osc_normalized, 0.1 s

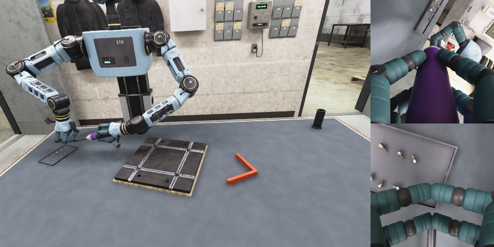R 346 -247 39, -1 -13 -99, -100 6 0, 0, tips 19 -6 108, 19 5 107, -19 5 107, -19 -5 108. L 361 -72 86, -9 -96 -26, 47 -27 84, 11, tips 20 12 130, 19 -14 130, -19 -8 128, -19 8 129. Base. Camera 1162 385 548, -89 -4 -46, -2 100 -5

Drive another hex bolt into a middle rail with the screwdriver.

[-0.001, -0.001, 0.003, 0.000, 0.000, 0.000, 0.99, 0.000, 0.000, 0.000, 0.000, 0.000, 0.000, 0.000, 0.000, 0.000, 0.000, -0.006, 0.004, 0.000, 0.000, 0.000, 0.000, 0.000, 0.000, 1.00, 0.000, 0.000, 0.000, 0.000, 0.000, 0.000, 0.000, 0.000, 0.000, 0.000, 0.000, 0.000, 0.000, 0.000, 0.000]
